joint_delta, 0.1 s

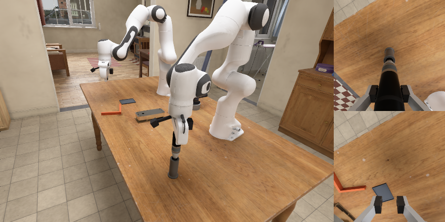R joints -10 7 6 137 -1 36 22, 561 -390 170, 1 0 -100, -42 -91 0, 24. L joints -4 0 -16 140 -1 40 -44, 510 525 202, 0 1 -100, -42 -91 -1, 37. Camera 879 1028 630, -47 -76 -45, -87 50 6

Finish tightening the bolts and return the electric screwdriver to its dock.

L500499500500500501500490
